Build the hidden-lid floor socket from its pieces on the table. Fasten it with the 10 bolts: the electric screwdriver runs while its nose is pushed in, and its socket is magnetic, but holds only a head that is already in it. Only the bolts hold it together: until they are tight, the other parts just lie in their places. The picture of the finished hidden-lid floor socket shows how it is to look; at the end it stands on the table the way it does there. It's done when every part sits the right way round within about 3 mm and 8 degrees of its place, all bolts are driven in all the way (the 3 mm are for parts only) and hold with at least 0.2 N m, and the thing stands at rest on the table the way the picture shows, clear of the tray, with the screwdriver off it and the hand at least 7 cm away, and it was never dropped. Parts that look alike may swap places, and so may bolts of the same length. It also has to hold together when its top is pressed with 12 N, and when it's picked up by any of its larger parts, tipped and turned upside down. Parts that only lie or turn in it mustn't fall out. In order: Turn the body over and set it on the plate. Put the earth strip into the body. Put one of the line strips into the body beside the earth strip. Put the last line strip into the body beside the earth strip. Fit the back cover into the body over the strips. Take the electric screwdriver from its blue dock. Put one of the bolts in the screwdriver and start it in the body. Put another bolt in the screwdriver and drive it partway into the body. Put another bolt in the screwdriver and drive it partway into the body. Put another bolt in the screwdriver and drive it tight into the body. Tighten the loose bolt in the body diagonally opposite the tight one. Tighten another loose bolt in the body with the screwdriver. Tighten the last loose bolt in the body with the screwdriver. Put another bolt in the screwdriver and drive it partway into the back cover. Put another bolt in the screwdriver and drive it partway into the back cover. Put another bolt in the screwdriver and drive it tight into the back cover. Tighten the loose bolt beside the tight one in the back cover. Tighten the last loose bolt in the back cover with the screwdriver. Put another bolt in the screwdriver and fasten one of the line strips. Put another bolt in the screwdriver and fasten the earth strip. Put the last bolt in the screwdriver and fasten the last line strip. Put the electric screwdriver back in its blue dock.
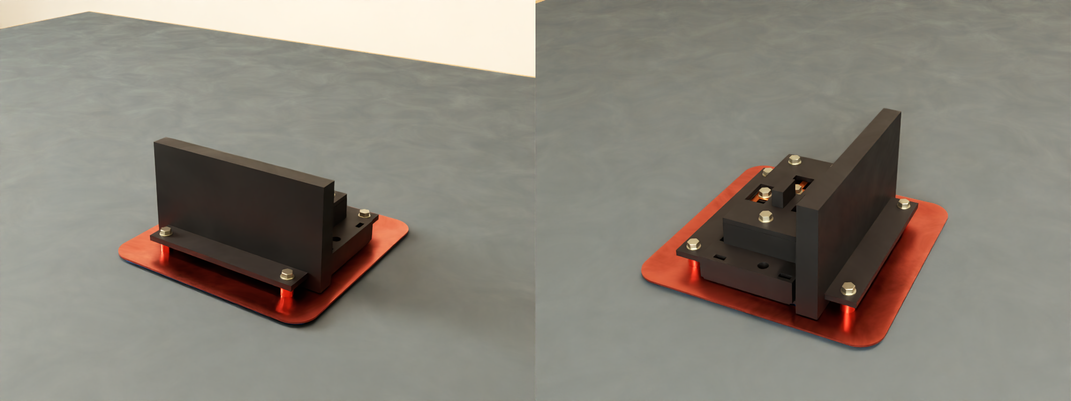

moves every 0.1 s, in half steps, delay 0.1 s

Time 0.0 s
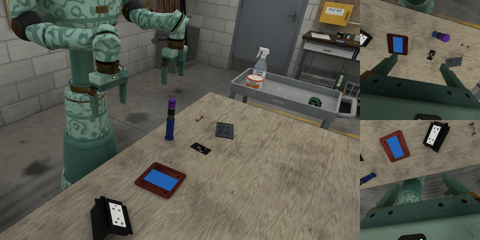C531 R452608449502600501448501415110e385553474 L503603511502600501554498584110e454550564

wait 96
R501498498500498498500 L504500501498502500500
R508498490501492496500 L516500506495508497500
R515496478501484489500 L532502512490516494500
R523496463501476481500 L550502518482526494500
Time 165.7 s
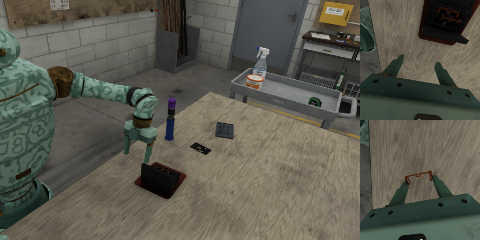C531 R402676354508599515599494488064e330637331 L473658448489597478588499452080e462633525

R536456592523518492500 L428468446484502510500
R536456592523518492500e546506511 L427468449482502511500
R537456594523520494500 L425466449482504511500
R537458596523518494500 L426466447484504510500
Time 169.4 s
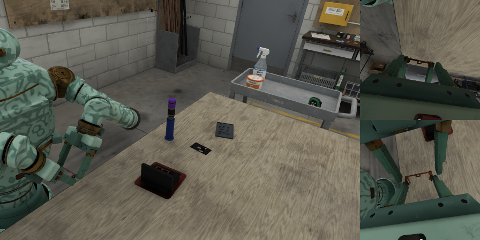C531 R423652410530581550586499449064e360638341 L428647411469580449585499447080e460645497

L498500500500500500496
hold
hold
L500498500500500500496
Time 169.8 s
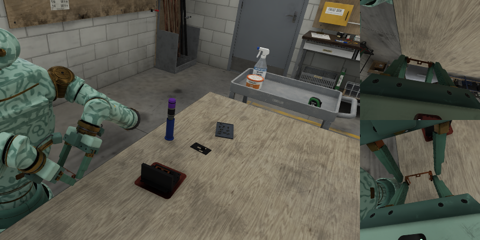C531 R423652410530581550586499449064e360638341 L428647411469580449585499447076e460645497

hold
L498498500500500500496
hold
L500498502500500500496
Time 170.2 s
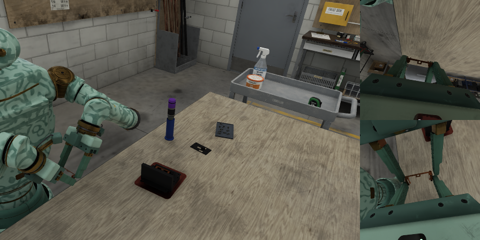C531 R423652410530581550586499449064e360638341 L428647411469580449585499447068e460645497

L500500502
L500500500500500500496
hold
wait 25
R499498502502500500517
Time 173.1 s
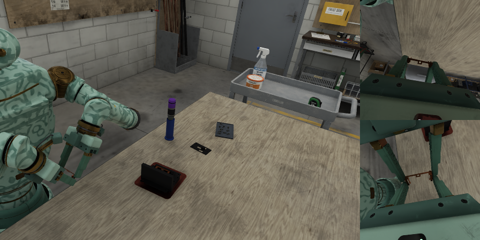C531 R424652410530581550586499449064e360638341 L428647411468580449585500447065e460645497

hold
hold
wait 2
L499496502
R500500498 L501494504
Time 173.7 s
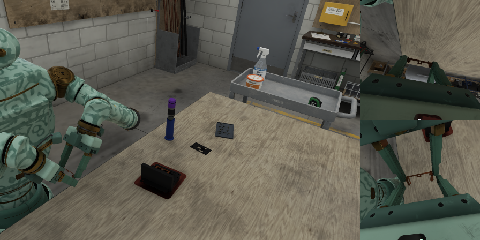C531 R423652411531581551586499449081e360638341 L428647411468580449585500447065e460645497

R498498499 L501490506
R498498499 L504490507500498500500
R498496499 L511492512505492503500
R498496499 L519496518511482510500
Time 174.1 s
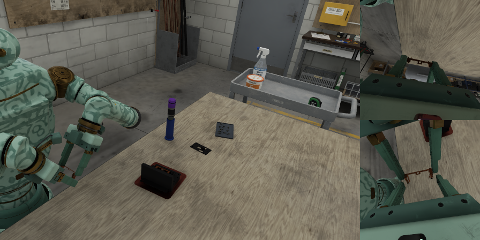C531 R423651410531581551586499449081e360638340 L429645412469580449585500448065e461643498

R498494499 L531504525520466515500
R498494499 L541510531526454520500
R497494497 L546514534531446523500e510472539
R497494497 L550520535533438523500
